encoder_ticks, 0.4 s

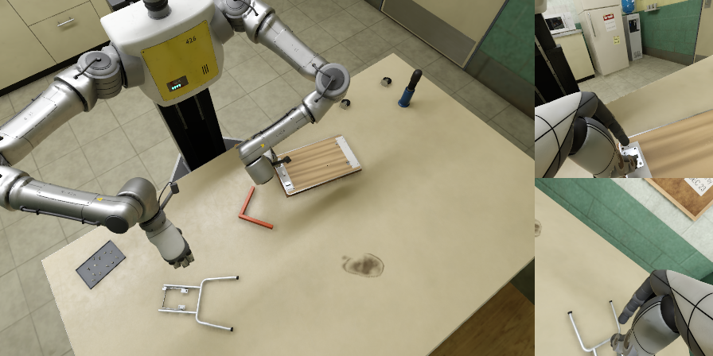R joints 80 81 -81 111 -114 55 -122, 605 -298 998, 0 0 -100, 100 0 0, 7, tips 16 34 134, 17 67 135, 7 47 80, -11 44 71. L joints 73 31 -93 110 106 -98 -91, 412 142 808, 6 41 -91, 98 -21 -3, 7, tips 16 -34 135, 17 -67 135, 7 -47 80, -11 -43 71. Torso joints 724. Base. Camera 961 -219 1894, -41 23 -88, 57 82 -5
2959,2967,1123,3308,749,2679,665,7,16,34,134,17,67,135,7,47,80,-11,44,71,2878,2405,985,3302,3255,935,1017,7,16,-34,135,17,-67,135,7,-47,80,-11,-43,71,724,0,0,2048

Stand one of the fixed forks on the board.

2959,2966,1123,3308,749,2680,665,7,16,35,134,17,67,135,7,48,79,-11,44,70,2888,2408,995,3310,3270,928,1025,7,16,-34,135,17,-67,134,7,-47,80,-11,-44,70,724,0,0,2048
